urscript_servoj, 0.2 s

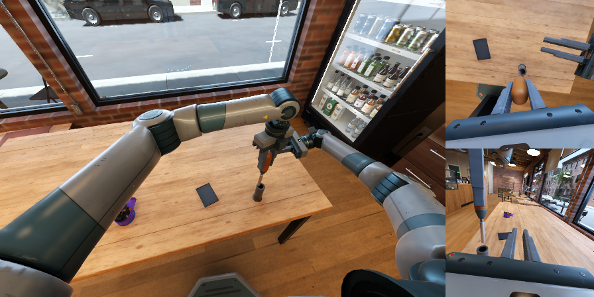R joints 42 47 -50 62 144 -81 78, 626 -276 218, 1 98 -18, 100 -1 0, 17. L joints 80 -13 -82 80 -102 98 -66, 503 -224 280, 0 0 -100, 38 -92 0, 34. Torso joints 817. Base. Camera 136 -15 782, 68 -8 -73, -13 -99 0
servoj([0.7377, 0.8227, -0.8678, 1.0835, 2.5089, -1.4108, 1.3660]) # right
rq_move(221) # right
servoj([1.3897, -0.2208, -1.4379, 1.4011, -1.7768, 1.7106, -1.1537]) # left
rq_move(186) # left
set_torso([0.817])
set_base([0.000, 0.000, 0.0000])

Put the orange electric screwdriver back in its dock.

servoj([0.7643, 0.8178, -0.8571, 1.0088, 2.5011, -1.4785, 1.3543]) # right
servoj([1.3964, -0.2548, -1.4385, 1.3552, -1.7825, 1.7002, -1.1658]) # left
rq_move(206) # left
set_base([0.000, 0.000, -0.0002])
